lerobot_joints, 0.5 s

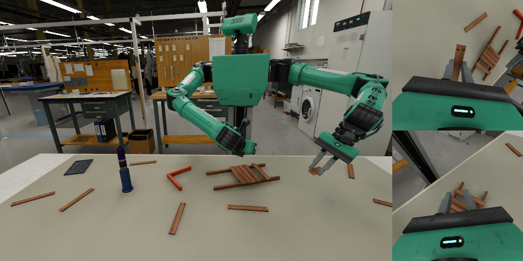R joints 76 5 -97 59 -42 90 -110, 519 93 139, -77 35 -53, 40 92 3, 32. L joints 74 54 -82 81 106 -69 -12, 666 318 158, 6 -46 -89, -56 -75 35, 19. Torso joints 653. Base. Camera 1326 107 515, -90 -29 -33, -30 95 -4
{"right_j1.pos": 75.7, "right_j2.pos": 5.2, "right_j3.pos": -97.5, "right_j4.pos": 58.9, "right_j5.pos": -41.6, "right_j6.pos": 90.0, "right_j7.pos": -109.5, "right_grip.pos": 29, "left_j1.pos": 74.4, "left_j2.pos": 54.1, "left_j3.pos": -81.9, "left_j4.pos": 81.4, "left_j5.pos": 105.7, "left_j6.pos": -68.8, "left_j7.pos": -11.7, "left_grip.pos": 18, "t1.pos": 652.5, "forward.pos": 0.0, "left.pos": 0.0, "turn_left.pos": 0.0}

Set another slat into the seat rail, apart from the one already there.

{"right_j1.pos": 67.3, "right_j2.pos": 14.3, "right_j3.pos": -91.4, "right_j4.pos": 62.7, "right_j5.pos": -18.4, "right_j6.pos": 84.6, "right_j7.pos": -86.1, "right_grip.pos": 29, "left_j1.pos": 69.6, "left_j2.pos": 56.5, "left_j3.pos": -74.0, "left_j4.pos": 89.5, "left_j5.pos": 121.2, "left_j6.pos": -63.7, "left_j7.pos": -7.6, "left_grip.pos": 0, "t1.pos": 652.5, "forward.pos": 0.0, "left.pos": 0.0, "turn_left.pos": 0.0}
